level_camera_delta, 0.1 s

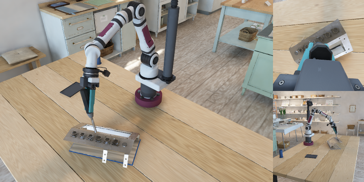R -205 604 701, -10 89 -44, -64 28 72, 28. Camera 850, 0 59 81, 100 0 0

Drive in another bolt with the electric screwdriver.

R500500500500500500472
